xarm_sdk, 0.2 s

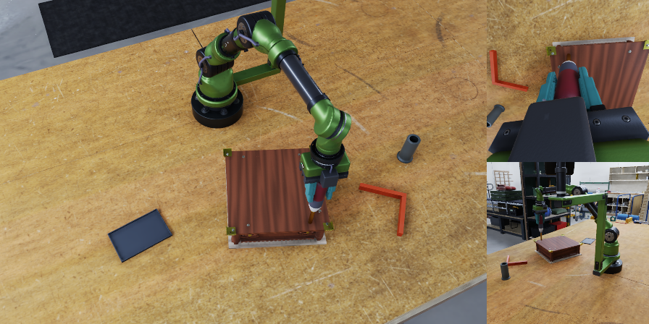R 533 41 232, 10 -3 -99, -24 -97 0, 33. Camera 943 -341 1097, -53 24 -81, 41 91 1
arm.set_servo_cartesian([532.8, 41.4, 231.8, 179.9, -6.1, -14.1])
arm.set_gripper_position(302)

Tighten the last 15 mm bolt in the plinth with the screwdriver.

arm.set_servo_cartesian([533.2, 42.4, 228.8, 179.4, -6.0, -14.0])
arm.set_gripper_position(222)
